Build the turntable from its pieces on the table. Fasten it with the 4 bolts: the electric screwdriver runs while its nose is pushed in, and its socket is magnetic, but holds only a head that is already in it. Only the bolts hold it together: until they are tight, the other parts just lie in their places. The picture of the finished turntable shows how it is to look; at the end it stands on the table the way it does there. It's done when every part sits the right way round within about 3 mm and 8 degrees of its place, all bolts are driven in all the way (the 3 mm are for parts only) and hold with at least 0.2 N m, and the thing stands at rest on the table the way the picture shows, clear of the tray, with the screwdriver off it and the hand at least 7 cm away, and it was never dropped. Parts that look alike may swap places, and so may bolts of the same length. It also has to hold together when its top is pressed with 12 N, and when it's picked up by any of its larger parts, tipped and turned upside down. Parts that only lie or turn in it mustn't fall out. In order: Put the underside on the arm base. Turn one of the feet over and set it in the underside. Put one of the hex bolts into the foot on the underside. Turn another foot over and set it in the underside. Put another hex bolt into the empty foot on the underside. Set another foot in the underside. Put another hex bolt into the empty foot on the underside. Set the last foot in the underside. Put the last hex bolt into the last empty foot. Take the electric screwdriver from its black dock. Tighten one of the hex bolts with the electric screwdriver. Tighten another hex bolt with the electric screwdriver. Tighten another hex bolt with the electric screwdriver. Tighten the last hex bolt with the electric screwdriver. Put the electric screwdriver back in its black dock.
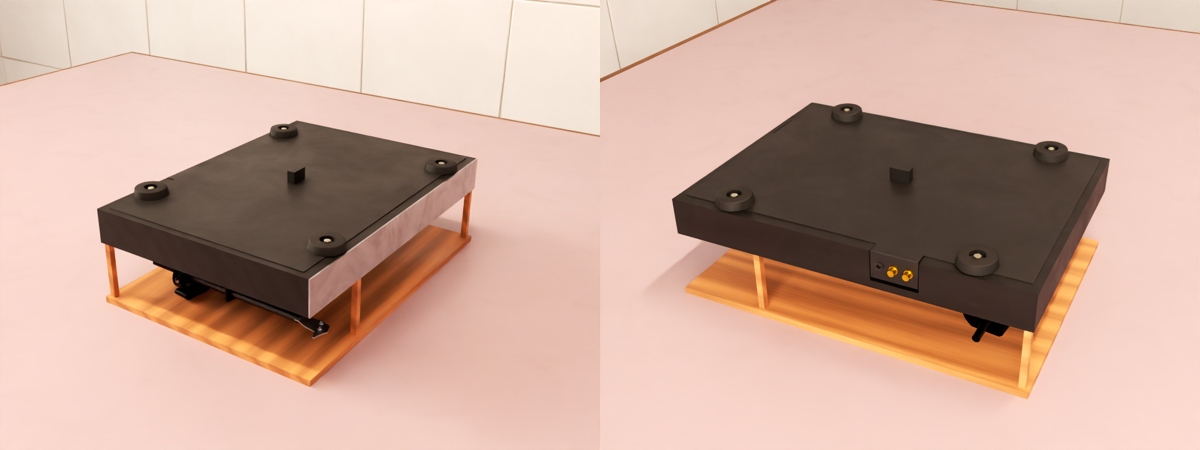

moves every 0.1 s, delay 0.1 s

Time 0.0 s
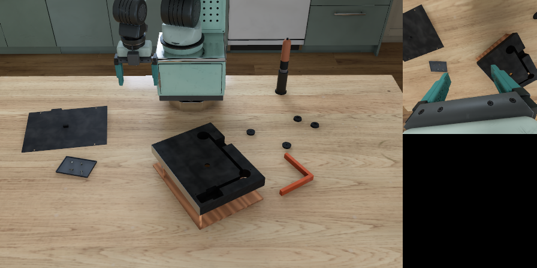C540 R457683532500600500600500499094e479572591

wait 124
R495503501500497500500
R489507503500493500500
R480512504500488499500
R472516504500483499500
R465522506500479499500
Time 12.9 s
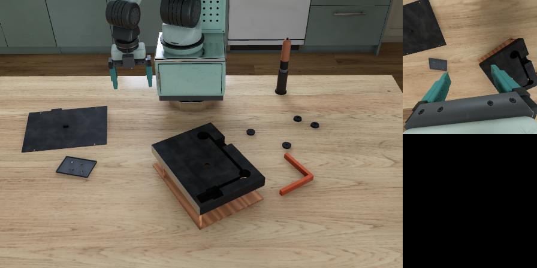C540 R451686533501600500599499512094e477573589

R460526507500475498500
R458527509501473498500
R457526510501473499493
R457525511501473499500
R459524514501473499484
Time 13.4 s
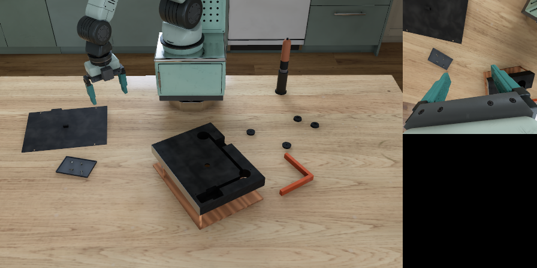C540 R429700537504600502583496555094e462579580

R458525517501473499500
R459525517501474500487
R457526519501474500500
R459525519501475499486
R460524521501475499500
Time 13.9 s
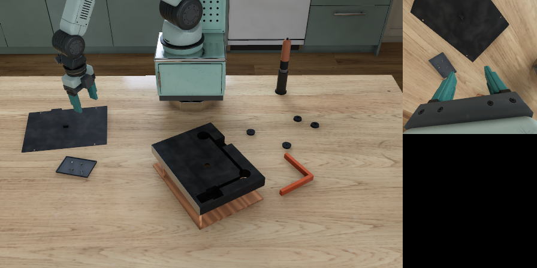C540 R407713546503600506548493588059e442589578

R462523522501475500485
R464522524501475501500
R463524527502475500490
R466523523501478500500
R471521518501482501500
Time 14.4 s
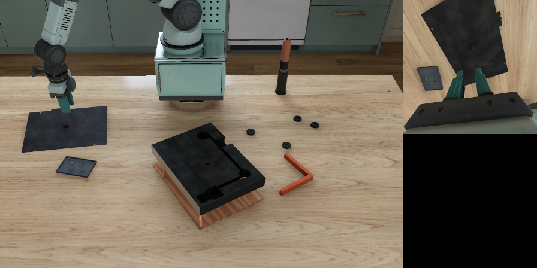C540 R387726559501599510504490599027e425601583

R479518513501487501500
R487514508501492500500
R494509503500496500500
R498503501500499501503
hold
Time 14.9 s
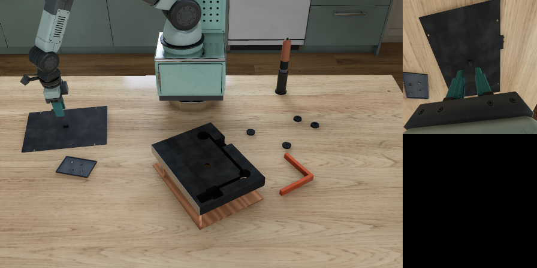C540 R379733563499599511486489598027e417608586

hold
R500500500500500500496
hold
hold
hold
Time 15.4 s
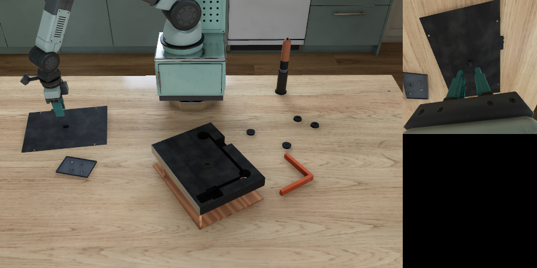C540 R379733563498599511486489598026e418608585

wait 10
R500501500500500500503
R500508502
R500516503500500500496
R500525504
R500529504
R501527503
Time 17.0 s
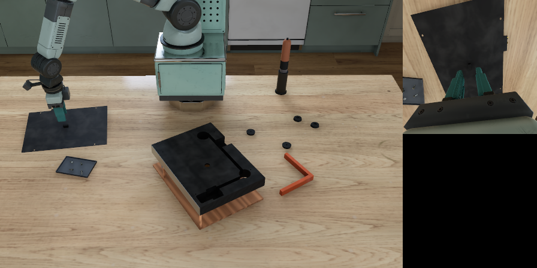C540 R379741565498599511486489598029e415612584

R501521501
R501517501
R501513501
R501507500
hold
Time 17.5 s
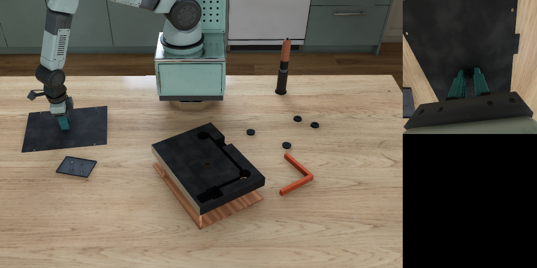C540 R379751566498599511486489598022e412620582

hold
R500500500
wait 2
R499501500
R498502501
R498502501
R499502501
hold
